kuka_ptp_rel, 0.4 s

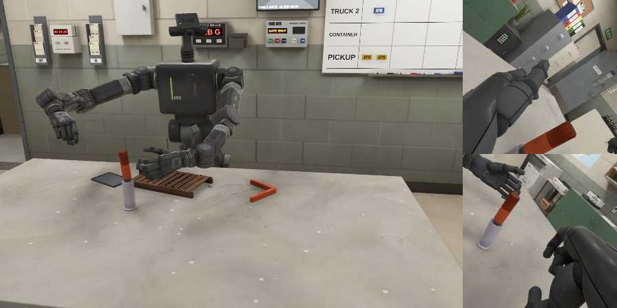R joints 76 41 -51 59 100 -61 -40, 671 -259 207, 18 27 -95, 66 68 32, 28, tips 16 17 107, 16 77 107, 7 43 74, -10 41 66, -21 39 60. L joints 70 5 -38 20 135 -46 -13, 738 13 194, 0 -100 1, -100 0 0, 0, tips 65 -95 80, 23 -80 105, 5 -84 111, -13 -78 106, -32 -68 91. Torso joints 250. Base. Camera 1935 513 618, -94 -15 -31, -15 99 -1

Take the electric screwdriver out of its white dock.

R: GRIP(28.4)
L: PTP_REL {A1 -2.94, A2 -0.89, A3 -0.48, A4 7.09, A5 -1.76, A6 7.49, A7 1.91}
